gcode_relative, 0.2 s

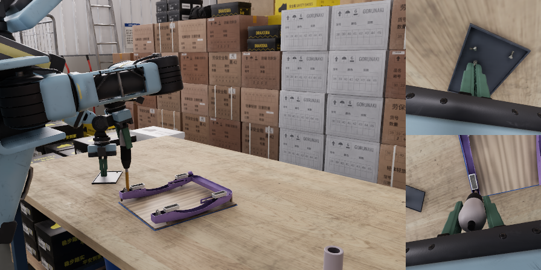R 449 11 208, 21 -3 -98, -16 -99 0, 35. L 523 316 16, -9 -14 -99, 83 -56 0, 2. Base. Camera -234 -1089 514, 67 71 -22, 72 -69 -2

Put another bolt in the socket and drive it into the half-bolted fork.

T1 G91 G1 X0.6 Y-0.9 Z-1.5 A0.0 B0.0 C0.0 S0.0
T2 G91 G1 X0.0 Y0.0 Z0.0 A0.0 B0.0 C0.0 S0.0
